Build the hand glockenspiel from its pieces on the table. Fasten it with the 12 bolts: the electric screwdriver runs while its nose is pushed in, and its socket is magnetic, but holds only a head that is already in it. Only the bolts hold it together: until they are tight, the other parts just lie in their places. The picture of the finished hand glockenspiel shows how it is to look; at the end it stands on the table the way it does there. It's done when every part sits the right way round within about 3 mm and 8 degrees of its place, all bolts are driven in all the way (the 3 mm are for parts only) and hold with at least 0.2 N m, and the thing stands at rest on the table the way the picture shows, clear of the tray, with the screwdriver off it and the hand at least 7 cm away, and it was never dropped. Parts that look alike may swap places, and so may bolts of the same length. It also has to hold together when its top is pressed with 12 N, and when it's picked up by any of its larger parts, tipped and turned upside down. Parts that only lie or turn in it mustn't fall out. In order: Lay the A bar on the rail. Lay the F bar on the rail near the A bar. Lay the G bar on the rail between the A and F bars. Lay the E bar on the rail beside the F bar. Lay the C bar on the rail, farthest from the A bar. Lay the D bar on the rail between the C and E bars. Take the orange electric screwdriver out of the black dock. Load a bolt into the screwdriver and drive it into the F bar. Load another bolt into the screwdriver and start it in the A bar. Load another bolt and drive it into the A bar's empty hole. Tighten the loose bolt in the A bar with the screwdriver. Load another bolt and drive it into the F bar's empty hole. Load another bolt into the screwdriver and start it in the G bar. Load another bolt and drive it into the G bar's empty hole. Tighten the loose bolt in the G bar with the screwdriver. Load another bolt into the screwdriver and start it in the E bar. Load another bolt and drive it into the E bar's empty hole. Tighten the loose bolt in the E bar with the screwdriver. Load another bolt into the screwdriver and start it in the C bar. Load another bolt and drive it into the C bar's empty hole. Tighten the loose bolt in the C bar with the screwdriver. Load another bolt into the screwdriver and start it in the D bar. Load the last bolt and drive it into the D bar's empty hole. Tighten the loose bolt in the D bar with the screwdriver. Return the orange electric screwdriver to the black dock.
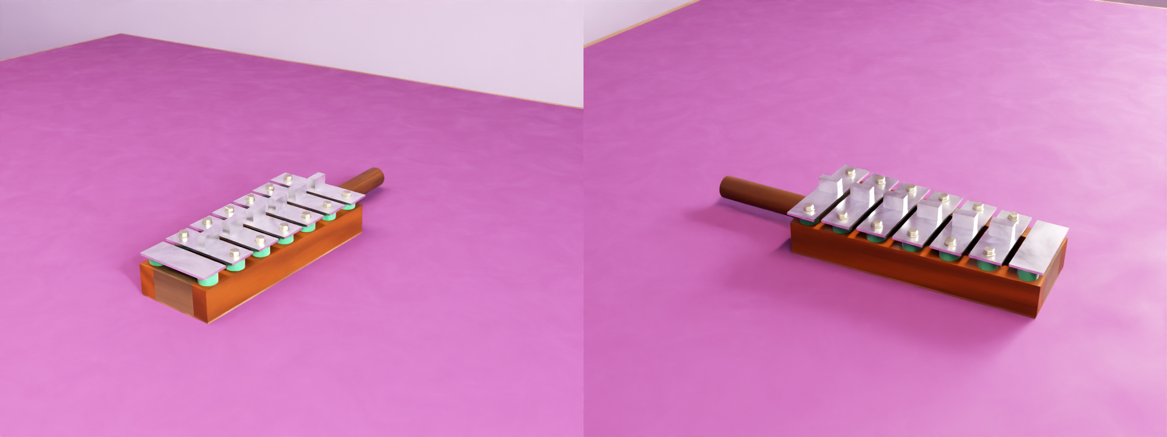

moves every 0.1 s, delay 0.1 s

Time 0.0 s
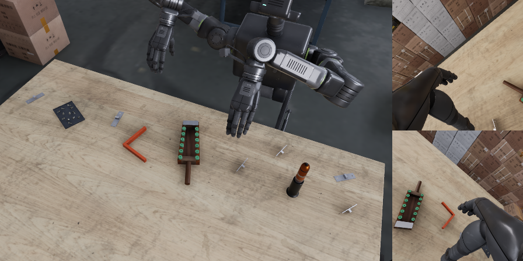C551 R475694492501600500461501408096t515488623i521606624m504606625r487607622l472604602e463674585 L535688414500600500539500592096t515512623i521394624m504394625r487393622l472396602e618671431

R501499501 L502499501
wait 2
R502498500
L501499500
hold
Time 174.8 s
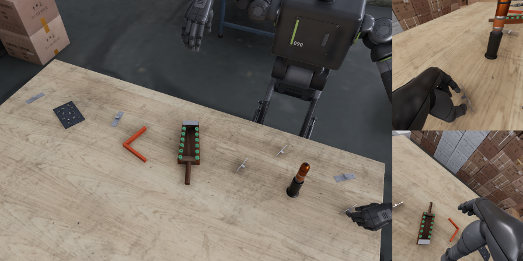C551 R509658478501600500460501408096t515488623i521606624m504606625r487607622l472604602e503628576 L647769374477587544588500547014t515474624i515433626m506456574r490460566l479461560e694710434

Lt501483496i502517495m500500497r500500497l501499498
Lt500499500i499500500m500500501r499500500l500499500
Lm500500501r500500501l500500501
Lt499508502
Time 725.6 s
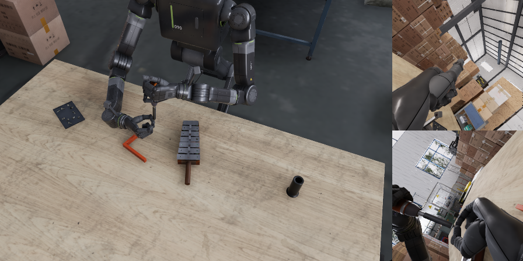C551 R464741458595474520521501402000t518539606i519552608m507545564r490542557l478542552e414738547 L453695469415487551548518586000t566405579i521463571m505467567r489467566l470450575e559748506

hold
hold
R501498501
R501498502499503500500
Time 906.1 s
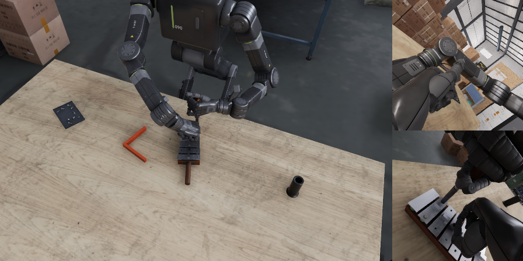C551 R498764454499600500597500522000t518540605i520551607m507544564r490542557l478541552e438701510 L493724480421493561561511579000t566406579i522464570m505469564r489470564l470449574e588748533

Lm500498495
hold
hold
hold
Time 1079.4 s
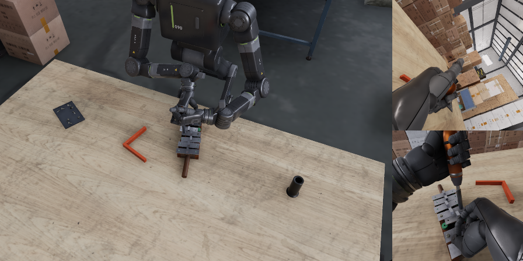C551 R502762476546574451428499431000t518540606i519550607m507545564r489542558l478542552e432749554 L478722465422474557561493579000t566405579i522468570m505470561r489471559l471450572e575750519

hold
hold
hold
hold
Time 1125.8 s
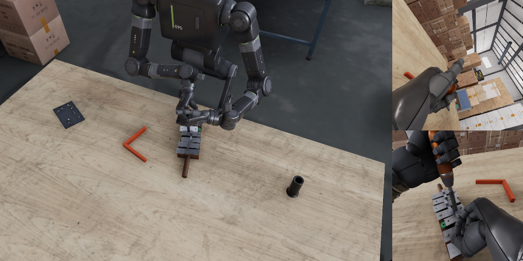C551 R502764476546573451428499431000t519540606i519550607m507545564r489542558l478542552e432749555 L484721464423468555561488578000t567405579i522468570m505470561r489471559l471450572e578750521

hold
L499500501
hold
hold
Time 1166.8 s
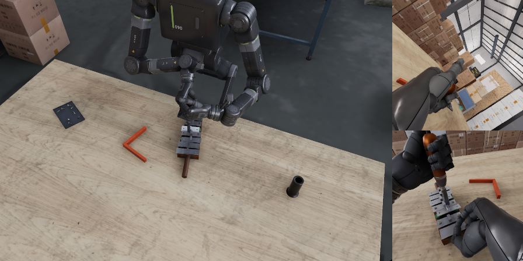C551 R501760488546574451428499431000t518540606i519550607m507545564r489542558l478542552e430751561 L486721473424479561561509579000t567405579i522468570m505470561r489471558l471450572e578752527

hold
hold
L498498500
L497498499
L497498498
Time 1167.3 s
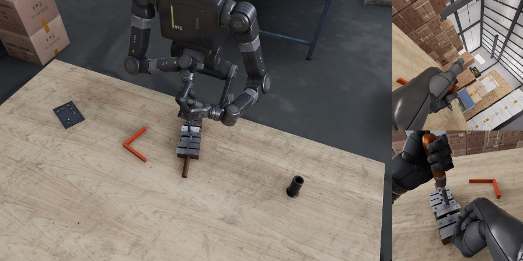C551 R501760488546574451428499431000t518540606i519550607m507545564r489542558l478542552e430751561 L486721473424479561561509579000t567405579i522468570m505470561r489471558l471450572e578752527

L498498498
hold
hold
hold
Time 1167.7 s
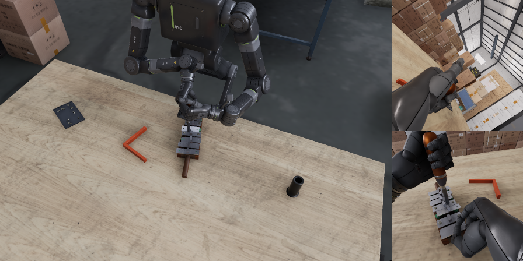C551 R501760488546574451428499431000t518540606i519550607m507545564r489542558l478542552e430751561 L486721473424479561561509579000t567405579i522468570m505470561r489471558l471450572e577751526

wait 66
L499500501
L500500501
L500500502
hold
L499499502
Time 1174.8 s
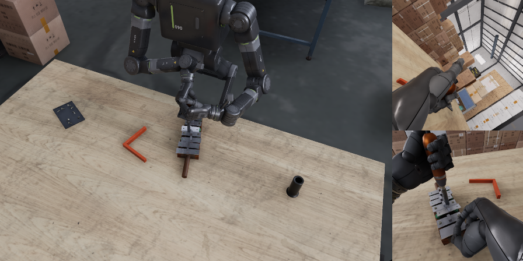C551 R501760488546574451428499431000t518540606i519550607m507545564r489542558l478542552e430751561 L486721473424479561561509579000t567405579i522468570m505470561r489471558l471450572e578752527

L499499502
hold
L499499502
L499499502
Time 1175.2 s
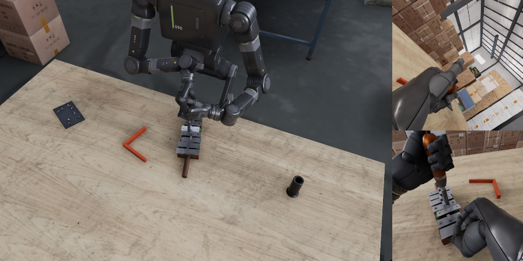C551 R501760488546574451428499431000t518540606i519550607m507545564r489542558l478542552e430751561 L486721474424479561561509579000t567405579i522468570m505470561r489471558l471450572e578752527

hold
L499499502
L499499502
L499499502
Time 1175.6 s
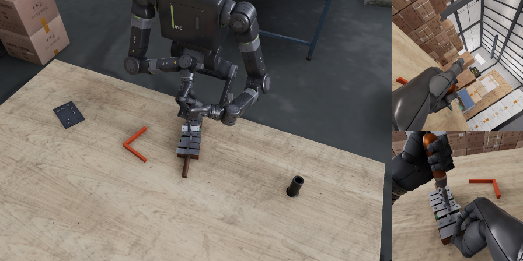C551 R501760488546574451428499431000t518540606i519550607m507545564r489542558l478542552e430751561 L486721474424479561561509579000t567405579i522468570m505470561r489471558l471450572e578752528

hold
hold
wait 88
R495499501500499500500
R490498501500498501500 L499498499
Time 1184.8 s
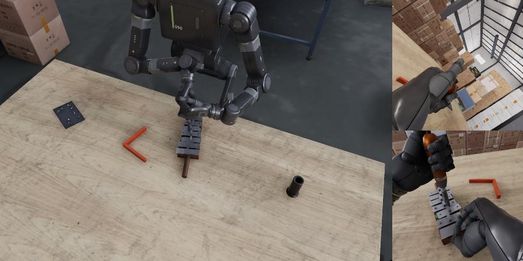C551 R501760488546574451428499431000t518540606i519550607m507545564r489542558l478542552e429751561 L486721475424479561561509579000t567405579i522468570m505470561r489471558l471450572e578752528

R477497501501497503500t499502499i500499499m500499502r500500501l501500501e476493501 L498495498
R465498502502495504500t499498500i499505500m499499505r500500502l501499504 L497492498
R452498503503493506500t500495500i499509500m499498508r501498506l501498506 L497489499
R446499505503492507500t500494501i499509501m500499508r500499504e444478513 L497488500
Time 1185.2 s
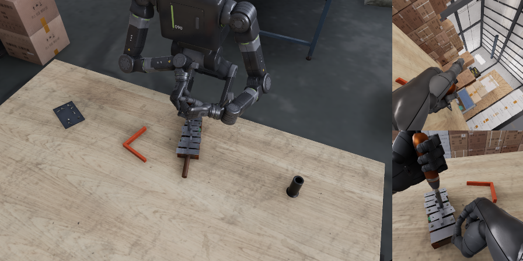C551 R491760489545577455432497427000t517540606i519552607m506544568r490542559l479541554e416747563 L486720474424479561561509579000t567405579i522468570m505470561r489471558l471450572e578751527

R443498505503492507500m500500505l500499504 L498489500
R443498506503491507500t500498500r500500502e443466520 L499492500
R442499506503491507500
R441499505503491508500r500500502
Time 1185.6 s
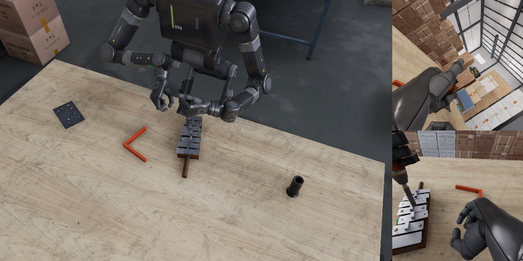C551 R468759492542583464442494419002t518535607i518560608m506543574r490541564l479539559e393734571 L485716474424479561561509579000t567405579i522468570m505470561r489471558l471450572e579751525

R441500504503491508500r500500502e455454528
R441499504503491507500
R443500504503492507500
R443501503503492507500
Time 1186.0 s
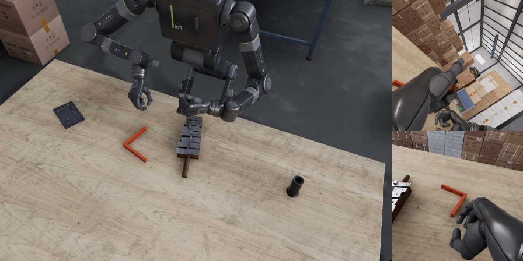C551 R444760494537589472453492412002t518534606i518560608m506543574r490541566l479539559e377716583 L485716474424479561561509579000t567405579i522468570m505470561r489471558l471450572e579751525

R442502502503491508500
R443503503503491507500
R443503505503492507500e488463521
R442502506503492508500
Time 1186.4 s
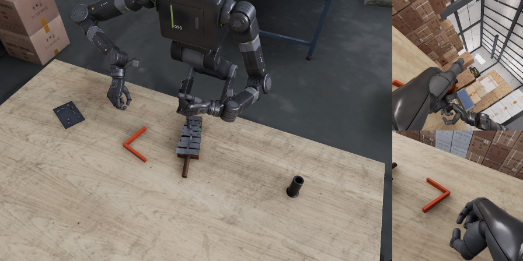C551 R420761496531593480465492407002t518534606i518560608m506543574r490541566l479539559e370700594 L485716474424479561561509579000t567405579i522468570m505470561r489471558l471450572e579751526

R442502507503491508500
R443505508503491507500
R442505508503491508500
R442502507503491508500
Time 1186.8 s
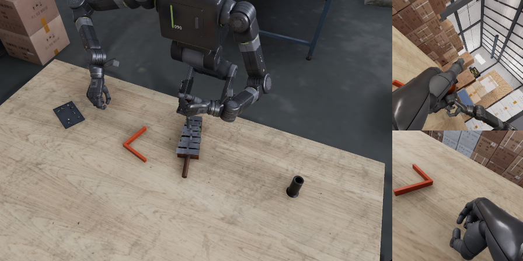C551 R396763499523597487478493403002t518534606i518560608m506543574r490541566l479539559e368690600 L485716474424479561561509579000t567405579i522468570m505470561r489471558l471450572e579751525

R444500505503491508500
R445500505503492508500
R446502506503491508500
R446505507503491508500
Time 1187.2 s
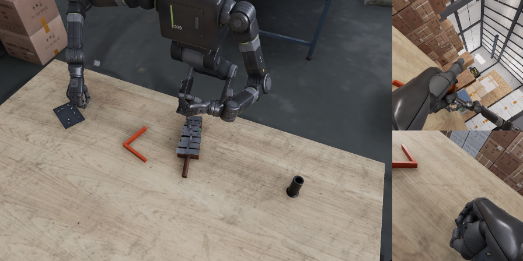C551 R373764502513599494490495401002t518534606i518560608m506543574r490541566l479539559e368687601 L485716474424479561561509579000t567405579i522468570m505470561r489471558l471450572e579751525

R450508505503491507500
R454513504503492507500
R464516502502493506500
R476518502502495505500
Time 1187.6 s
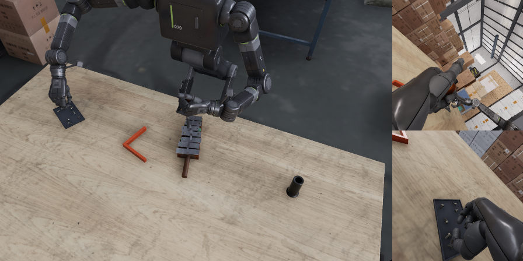C551 R352769504504600499502499400002t518534606i518560608m506543574r490541566l479539559e368690596 L485716474424480561561509579000t567405579i522468570m505470561r489471558l471450572e579751525

R487514502501497503500
R495509502
R499504501500499501500
hold
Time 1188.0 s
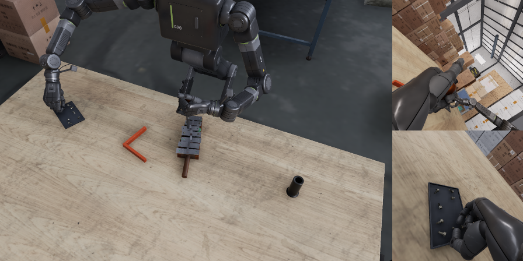C551 R347774505501600500506500400002t518534606i518560608m506543574r490541566l479539559e368693594 L485716474424480561561509579000t567405579i522468570m505470561r489471558l471450572e579751525

hold
hold
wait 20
R501499501500501501500
R502500501
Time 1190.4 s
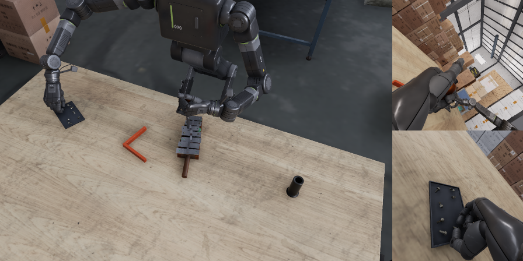C551 R347775505500600500506500400002t518534606i518560608m506543574r490541566l479539559e368693594 L485716474424480561561509579000t567405579i522468570m505470561r489471558l471450572e579751525

R502502501
R501503500
R500503499
R501501499500501500500
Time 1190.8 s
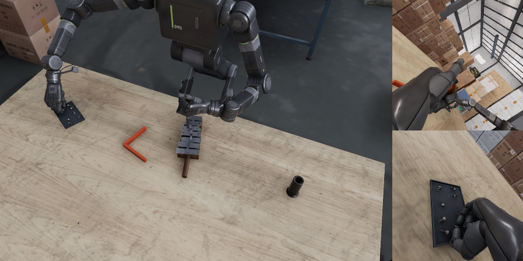C551 R347776505500600500505500400002t518534606i518560608m506543574r490541566l479539559e368693594 L485716474424480561561509579000t567405579i522468570m505470561r489471558l471450572e579751525

R501500500
Re499496498
hold
Rt500504500i501495500
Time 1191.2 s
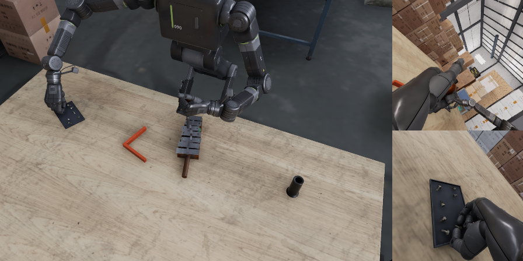C551 R347776505500600500504500400002t518534606i518560608m506543574r490541566l479539559e368692594 L485716474424480561561509579000t567405579i522468570m505470561r489471558l471450572e579750526

hold
Ri500495500
Rt500502500i500495500
hold
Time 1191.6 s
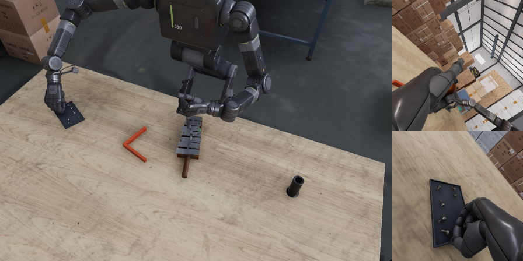C551 R347776505500600500504500400000t518538606i519554608m506543574r490541566l479539559e368692594 L485716474424480561561509579000t567405579i522468570m505470561r489471558l471450572e579750526

Rt500502500
Rt500500499i500499499
Rt500502498i501497497m500500498r500500498l500500499
Ri501496497m500500497r500500497l500500497
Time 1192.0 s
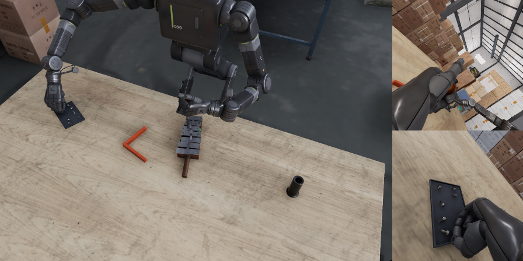C551 R347776505500600500504500400000t518538606i519553608m506543574r490541566l479539559e368692594 L485716474424480561561509579000t567405579i522468570m505470561r489471558l471450572e579750526

Rt500503498m500500497
Rm500500497r500500497
Rm500500497r500500497l500500498
Rm500500497l500500498
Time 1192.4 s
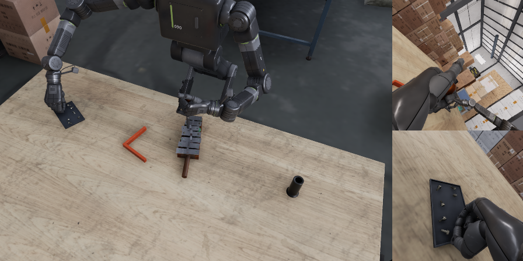C551 R347776505500600500504500400000t518538606i519552608m506543570r490541562l479539556e368692594 L485716474424480561561509579000t567405579i522468570m505470561r489471558l471450572e579750526

R501497500m500500497r500500497l500500498
R501495500m500500497l500501498
R501492499m500500497r500501498
R501492499m500501498r500501498l500501499
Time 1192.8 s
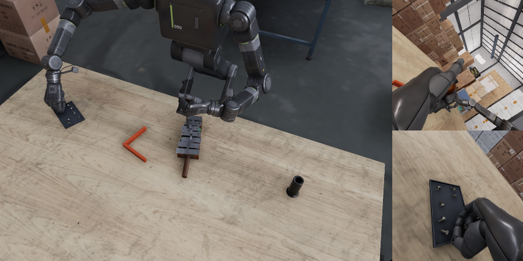C551 R347775505500600500504500400000t518538606i519552608m506543566r490541559l479540553e368692594 L485716474424480561561509579000t567405579i522468570m505470561r489471558l471450572e579750526

R500493500l500501499
Rr500501499
hold
R501498499
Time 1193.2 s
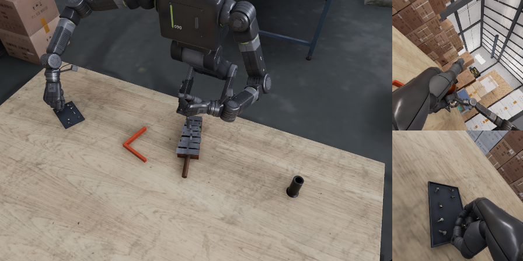C551 R346773505500600500504500400000t518538606i519552608m506544565r490542558l479541552e368691594 L485716474424480561561509579000t567405579i522468570m505470561r489471558l471450572e579750526

hold
hold
R501499500
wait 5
Rt501503499
hold
hold
hold
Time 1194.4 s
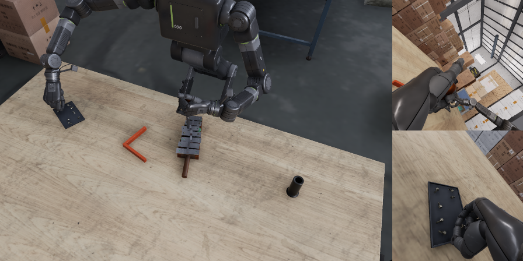C551 R346774505500600500504500400000t518538606i519552608m506544565r490542558l479541552e368691594 L485716474424480561561509579000t567405579i522468570m505470561r489471558l471450572e579750526

hold
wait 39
Ri500497499
R502497498500498500500
R503496496500496500500
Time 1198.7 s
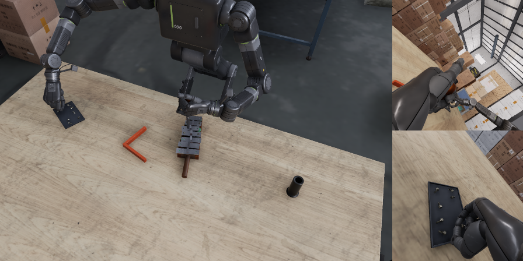C551 R347773505500600500505500400000t518538606i519552608m506544565r490542558l479541552e368691594 L485716474424480561561509579000t567405579i522468570m505470561r489471558l471450572e579750526

R506495493500492500500t500504498
R508494490500488500500i501496498
R509496488500486500500
R509499489500486500500
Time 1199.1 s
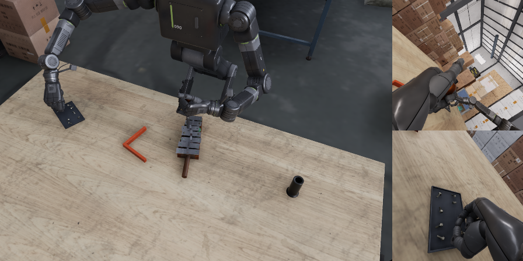C551 R349772501500600500520500402000t518538606i519552608m506544565r490542558l479541552e368693591 L485716474424480561561509579000t567405579i522468570m505470561r489471558l471450572e579750526

R507503492500489500500
R505507496500494500500
R502509499
R501509500
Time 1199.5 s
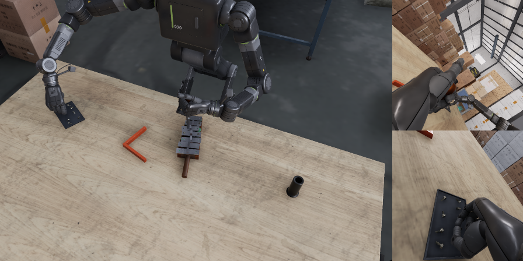C551 R351775499500600500530500405000t518538606i519552608m506544565r490542558l479541552e369696587 L485716474424480561561509579000t567405579i522468570m505470561r489471558l471450572e579750526

R500506499
R501503499i500497498
Rt500501499i500499499
Rt500499500i500501500
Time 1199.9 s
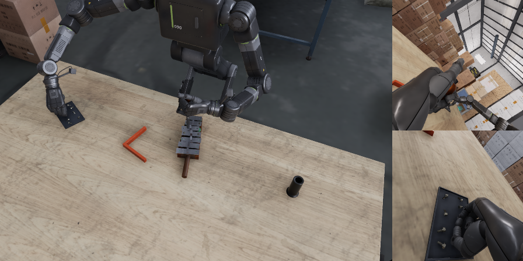C551 R351776499500600500530500405000t518538606i519552608m506544565r490542558l479541552e369697586 L485716474424480561561509579000t567405579i522468570m505470561r489471558l471450572e579750526

hold
R501500500t500498500i500502500
Rt500497500i500503500
Rt500495501i499506501
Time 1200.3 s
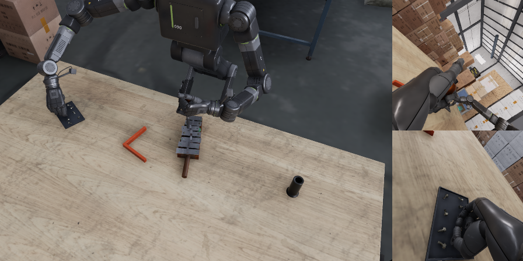C551 R351777499500600500530500405000t518536606i519553607m506544565r490542558l479541552e369697586 L485716474424480561561509579000t567405579i522468570m505470561r489471558l471450572e579750526

Rt500495501i499511501m500499505r500500503l500500503
Rt500497501i498511501m500500506r500500504l500499503
Rt500499500i498509500m500500506r500499503
Rm500500505r500500502l500499502
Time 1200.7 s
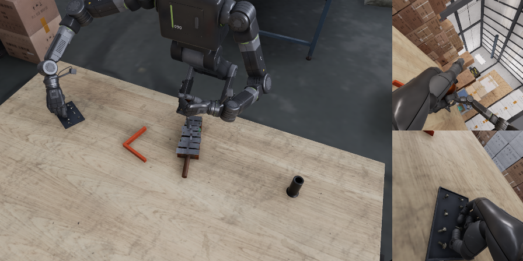C551 R351777499500600500530500405007t518532606i518564608m506544570r490542561l479540555e369697586 L485716474424479561561509579000t567405579i522468570m505470561r489471558l471450572e579750526

R501498500i499504500r500498505l500499505
R501495500t500502499i500497500r500499504l500499503
R501491500t500504498i501494499m500500497r500499500l500500499
R501488500r500500497l501500497
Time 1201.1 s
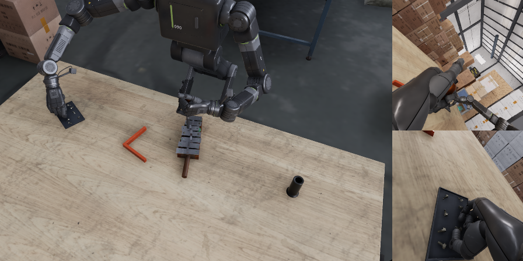C551 R351775499500600500530500405004t518534605i518564607m506544573r490540565l478539558e369696587 L485716474424479561561509579000t567405579i522468570m505470561r489471558l471450572e579750526

R501488499m500500497
R501490499t500501500m500500497r500500497l501501498
Rm500500497r500500497l500500498
R501497500t500496502i500501501m500501503r500500504l500500504
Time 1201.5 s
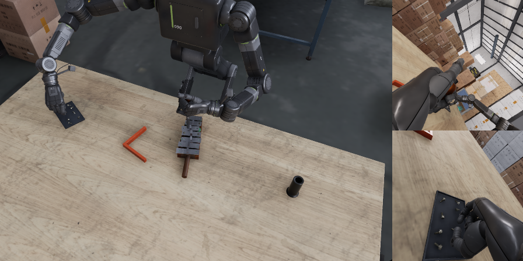C551 R351772499500600500530500405000t518537605i518560606m506544568r490540561l479540555e368695588 L485716474424479561561509579000t567405579i522468570m505470561r489471558l471450572e579750526

Rm500500506l500499505
Rr500501504
Rm500500502r500500502
Rm500500501
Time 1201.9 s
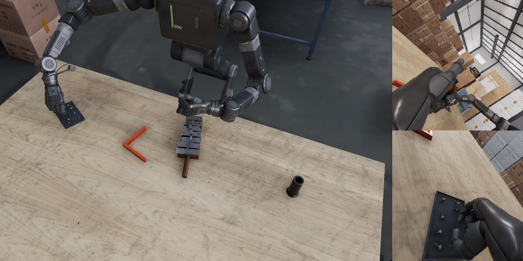C551 R351772499500600500530500405005t518533606i518562607m506543574r490540566l479539560e368695588 L485716474424480561561509579000t567405579i522468570m505470561r489471558l471450572e579750526

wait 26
R501498500500502500500
R501497501500505500500
R500496501499509499500
R500496500498513499500
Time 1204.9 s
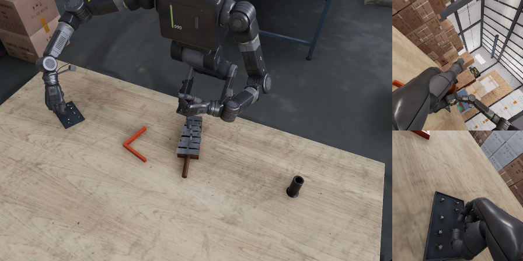C551 R351771499501600499521499402005t518533606i518562607m506543574r490540566l479539560e368694589 L485716474424480561561509579000t567405579i522468570m505470561r489471558l471450572e579750526

R500497500497517498500
R500497500497519498500
R500498501497520498500
R500498501497520498500e498489508
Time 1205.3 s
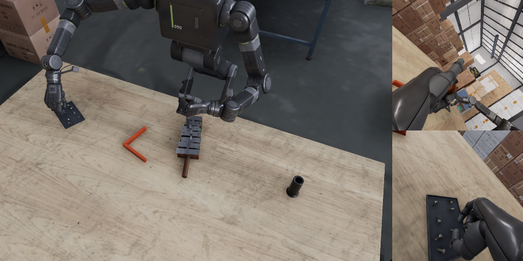C551 R351771499503600495498495400005t518533606i518562607m506543574r490540566l479539560e368692593 L485716474424480561561509579000t567405579i522468570m505470561r489471558l471450572e579750526

R501498501497519498500
R501498501497519498500
R501498501497520497500
R501498501497520497500
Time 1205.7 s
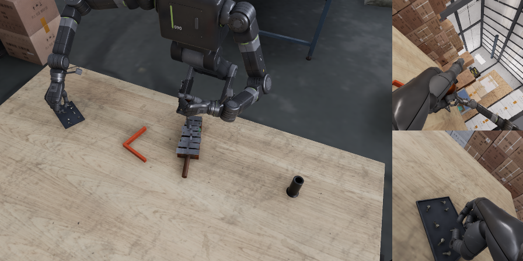C551 R351770499504599490471492405005t518533606i518562607m506543574r490540566l479539560e368689596 L485716474424479561561509579000t567405579i522468570m505470561r489471558l471450572e579751525

R501498500497520497500
R501499501497520498500
R500500501497520498500
R500501501497520498500
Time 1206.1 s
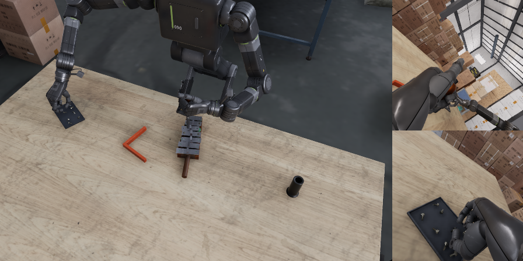C551 R351770500504599485446490416005t518533606i518562607m506543574r490540566l479539560e368691598 L485716474424480561561509579000t567405579i522468570m505470561r489471558l471450572e579751525

R501500500497520498500
R502500499497520498500
R501500499497520498500
R501500499497519498500
